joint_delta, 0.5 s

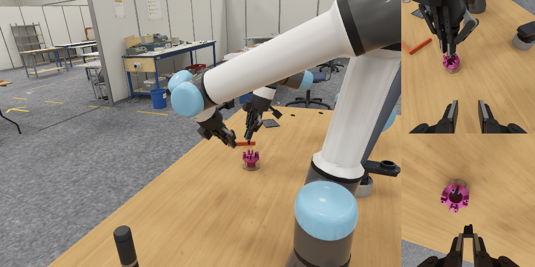R joints 40 3 123 146 91 4, 375 11 167, 28 21 -94, -58 82 1, 14. L joints -2 -10 123 96 59 -121, 392 170 201, -24 -53 -82, -91 42 -1, 31. Camera 34 938 586, 48 -79 -38, -87 -49 -8

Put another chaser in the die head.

R567593410359635760495 L467464528505556477500
